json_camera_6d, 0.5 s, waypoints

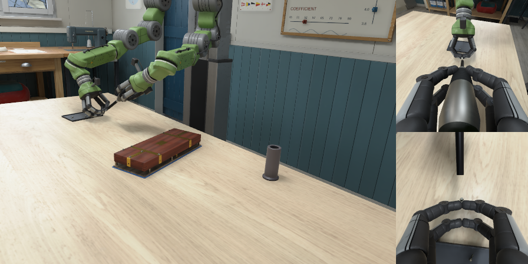R -416 -72 1394, 44 89 -5, -57 24 -79, 0, tips 18 -6 131, 18 7 131, -18 6 130, -18 -7 131. L -285 -146 1277, -70 36 61, 56 -24 79, 11, tips 19 13 144, 18 -14 145, -18 -12 144, -18 12 144. Base. Camera 423, 5 -95 -32
{"right": {"position": [-0.416, -0.072, 1.394], "rotation": [0.691, -0.380, -0.615, -0.571, 0.236, -0.786], "gripper": 0.000, "thumb": [0.018, -0.006, 0.131], "index": [0.018, 0.007, 0.131], "middle": [-0.018, 0.006, 0.130], "ring": [-0.018, -0.007, 0.131]}, "left": {"position": [-0.285, -0.146, 1.277], "rotation": [-0.434, -0.900, 0.033, 0.563, -0.242, 0.790], "gripper": 0.011, "thumb": [0.019, 0.013, 0.144], "index": [0.018, -0.014, 0.145], "middle": [-0.018, -0.012, 0.144], "ring": [-0.018, 0.012, 0.144]}, "base": [0.000, 0.000, 0.000]}

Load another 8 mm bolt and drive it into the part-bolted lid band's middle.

{"right": {"position": [-0.416, -0.072, 1.394], "rotation": [0.692, -0.380, -0.613, -0.570, 0.233, -0.788], "gripper": 0.000, "thumb": [0.018, -0.004, 0.130], "index": [0.018, 0.003, 0.129], "middle": [-0.018, 0.003, 0.129], "ring": [-0.018, -0.003, 0.129]}, "left": {"position": [-0.311, -0.146, 1.295], "rotation": [-0.486, -0.870, 0.085, 0.557, -0.234, 0.797], "gripper": 0.000, "thumb": [0.016, -0.004, 0.136], "index": [0.026, 0.012, 0.131], "middle": [-0.010, 0.010, 0.133], "ring": [-0.010, -0.012, 0.130]}, "base": [0.000, 0.000, 0.000]}
